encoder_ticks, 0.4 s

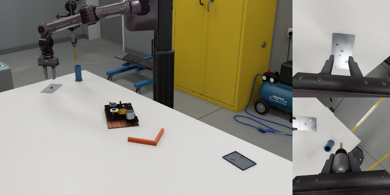R joints 115 14 -112 98 -71 21 5, 462 -20 248, 0 0 -100, -22 -98 0, 35. L joints 84 15 -109 47 -71 9 11, 618 173 79, 0 0 -100, 91 -40 0, 38. Torso joints 748. Base. Camera 446 2309 842, -17 -90 -40, -98 19 -1
3351,2208,778,3159,1235,2291,2109,35,3008,2221,807,2583,1244,2156,2169,38,748,0,0,2048

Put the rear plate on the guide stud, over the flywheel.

3352,2209,779,3160,1235,2291,2109,0,2981,2217,802,2562,1267,2151,2163,38,748,0,0,2048
